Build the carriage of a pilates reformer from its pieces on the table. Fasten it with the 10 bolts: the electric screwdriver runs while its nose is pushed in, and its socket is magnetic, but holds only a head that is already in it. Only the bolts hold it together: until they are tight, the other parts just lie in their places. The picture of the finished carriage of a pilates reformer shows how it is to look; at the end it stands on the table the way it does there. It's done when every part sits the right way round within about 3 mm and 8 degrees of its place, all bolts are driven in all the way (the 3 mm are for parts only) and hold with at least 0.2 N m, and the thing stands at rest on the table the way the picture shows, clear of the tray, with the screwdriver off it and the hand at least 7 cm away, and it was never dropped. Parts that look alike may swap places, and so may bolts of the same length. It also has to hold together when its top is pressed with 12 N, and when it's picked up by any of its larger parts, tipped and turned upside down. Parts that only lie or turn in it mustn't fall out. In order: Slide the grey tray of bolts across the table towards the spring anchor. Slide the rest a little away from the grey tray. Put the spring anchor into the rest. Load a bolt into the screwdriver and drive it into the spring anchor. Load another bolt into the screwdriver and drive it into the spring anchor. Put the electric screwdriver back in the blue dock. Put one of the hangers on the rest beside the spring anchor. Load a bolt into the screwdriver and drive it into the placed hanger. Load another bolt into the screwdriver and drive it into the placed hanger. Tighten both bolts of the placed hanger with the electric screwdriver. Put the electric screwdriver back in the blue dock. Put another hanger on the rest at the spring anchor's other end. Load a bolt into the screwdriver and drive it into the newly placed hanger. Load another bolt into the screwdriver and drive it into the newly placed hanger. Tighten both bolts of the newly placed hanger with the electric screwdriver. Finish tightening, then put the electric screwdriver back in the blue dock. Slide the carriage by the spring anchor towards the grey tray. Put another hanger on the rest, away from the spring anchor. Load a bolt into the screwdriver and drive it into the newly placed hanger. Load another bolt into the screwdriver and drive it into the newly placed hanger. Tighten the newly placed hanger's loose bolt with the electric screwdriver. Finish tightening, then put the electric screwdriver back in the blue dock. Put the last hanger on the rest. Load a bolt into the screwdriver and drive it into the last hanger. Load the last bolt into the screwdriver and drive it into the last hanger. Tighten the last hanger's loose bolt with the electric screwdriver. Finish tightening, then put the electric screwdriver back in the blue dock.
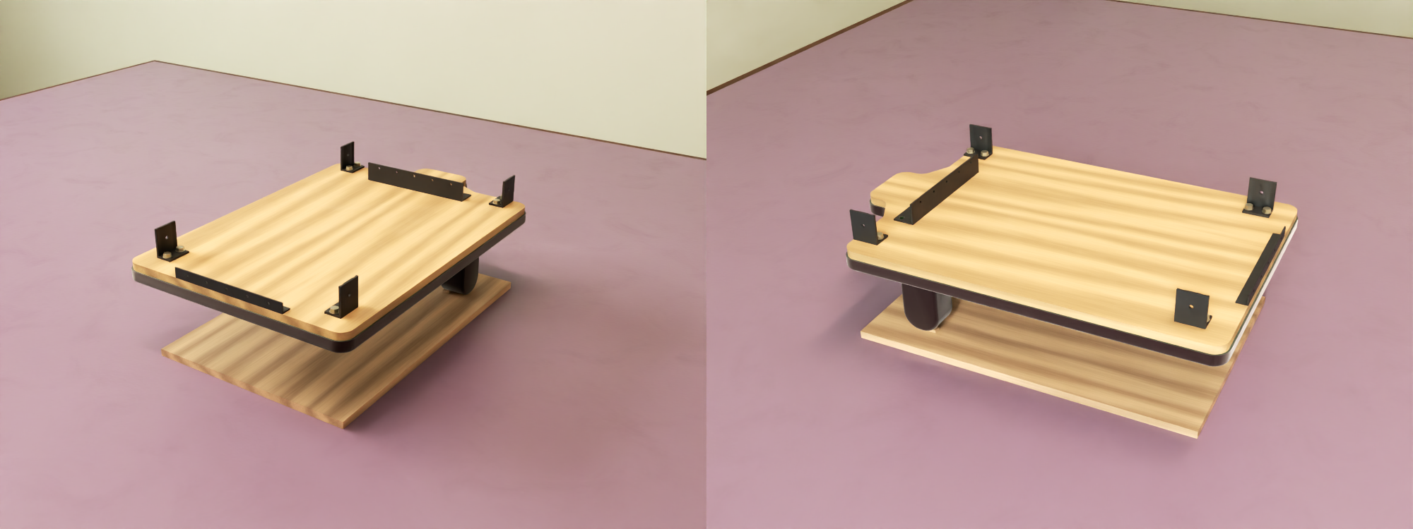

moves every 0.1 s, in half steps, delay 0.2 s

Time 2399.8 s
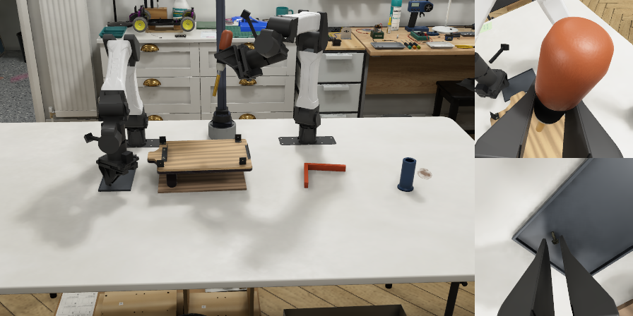C526 R400702622504600494556503583013 L482611664409532526537537585029

R503492528496592493500
R505494527496598493500
R507494524496600493500
R510492520496602493500
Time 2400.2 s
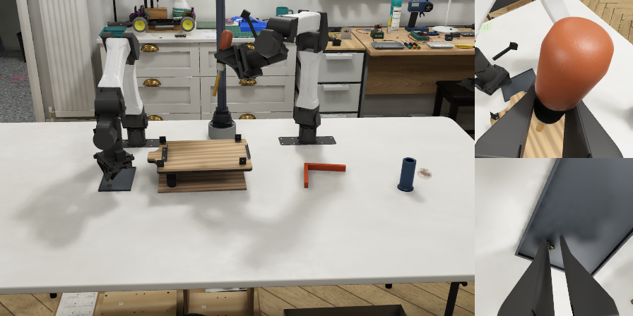C526 R399701627503600493583501556013 L482611664409532526537537585029

R511490514496604493500
R512488512496604493503
R511488507496604493500
R512490505496604493496
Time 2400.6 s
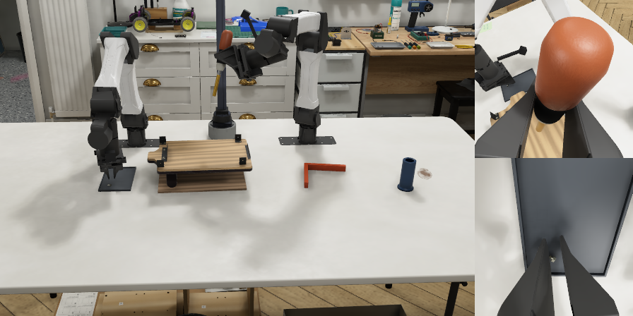C526 R401701630503600493599498515016 L482611664409532526537537585029

R511490503496604493500
R511492498496604493500
R510492494496604493500
R507492489496604493500
